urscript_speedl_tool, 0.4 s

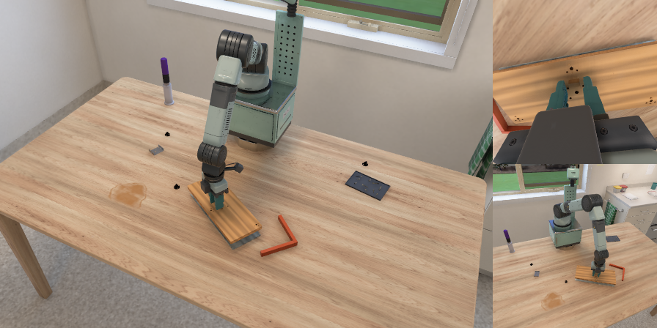R -91 1081 1027, 2 100 1, -55 0 84, 28. Camera 1160, 1 66 75, 100 -1 0

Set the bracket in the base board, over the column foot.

speedl(in_tool([0.002, 0.150, -0.125, -0.01, 0.01, 0.22]), a=5)
rq_move(145)
